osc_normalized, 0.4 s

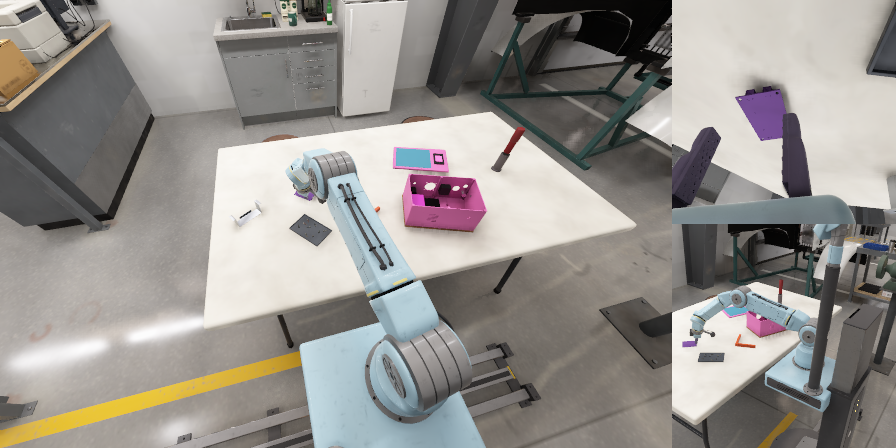R 778 95 816, 33 -10 -94, -71 62 -32, 60. Base. Camera 14 166 1564, 61 -16 -78, -25 -97 0

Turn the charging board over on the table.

[0.010, -0.009, -0.040, 0.000, 0.000, 0.000, -0.67, 0.000, 0.000, 0.000]
